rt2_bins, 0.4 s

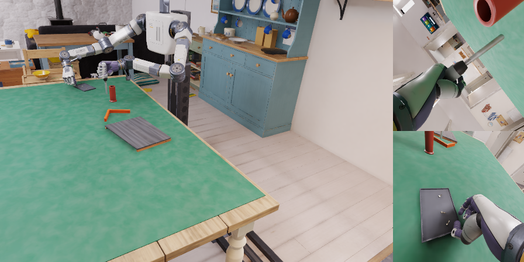R 620 -319 13, -22 14 -97, 54 84 -1, 8, tips 18 30 106, 18 63 107, 6 43 74, -10 40 66, -21 39 59. L 659 130 211, 86 50 -10, -49 87 11, 0, tips 35 -64 103, 20 -38 68, 6 -37 67, -9 -33 62, -22 -32 59. Base. Camera 1466 1662 733, -66 -59 -46, -69 72 6

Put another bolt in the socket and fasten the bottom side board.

0 116 136 127 128 128 128 234 128 128 128 128 128 128 128 128 128 128 128 128 128 128 128 128 128 128 128 128 128 255 128 128 128 128 128 128 128 128 128 128 128 128 128 128 128 128 128 128
